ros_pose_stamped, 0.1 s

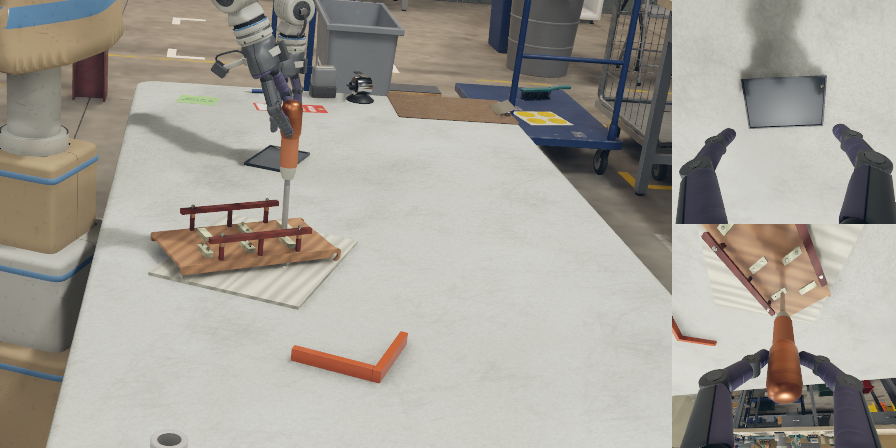R 533 -108 233, 43 7 -90, -13 99 2, 29, tips 0 -23 145, 0 22 146. L 376 386 97, 0 0 -100, 6 100 0, 114, tips 0 65 146, 0 -65 147. Base. Camera 1030 -1779 739, -22 91 -36, 96 27 9
right_pose: {position: {x: 0.5332, y: -0.1081, z: 0.2334}, orientation: {x: -0.064, y: 0.973, z: 0.023, w: 0.222}}
right_gripper: {position: 0.0288}
right_thumb: {thumb_x: 0.0000, thumb_y: -0.0231, thumb_z: 0.1452}
right_index: {index_x: 0.0000, index_y: 0.0223, index_z: 0.1455}
left_pose: {position: {x: 0.3765, y: 0.3857, z: 0.0971}, orientation: {x: 0.029, y: 1.000, z: 0.001, w: 0.002}}
left_gripper: {position: 0.1140}
left_thumb: {thumb_x: 0.0000, thumb_y: 0.0654, thumb_z: 0.1462}
left_index: {index_x: 0.0000, index_y: -0.0652, index_z: 0.1465}
base: {forward: 0.0000, left: 0.0000, turn_left: 0.000}

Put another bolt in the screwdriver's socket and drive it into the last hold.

right_pose: {position: {x: 0.5327, y: -0.1079, z: 0.2318}, orientation: {x: -0.064, y: 0.973, z: 0.023, w: 0.223}}
right_gripper: {position: 0.0140}
right_thumb: {thumb_x: 0.0000, thumb_y: -0.0001, thumb_z: 0.1362}
right_index: {index_x: 0.0000, index_y: -0.0090, index_z: 0.1313}
left_pose: {position: {x: 0.3764, y: 0.3857, z: 0.0971}, orientation: {x: 0.029, y: 1.000, z: 0.001, w: 0.002}}
left_gripper: {position: 0.1143}
left_index: {index_x: 0.0000, index_y: -0.0649, index_z: 0.1471}
base: {forward: -0.0001, left: 0.0001, turn_left: 0.000}
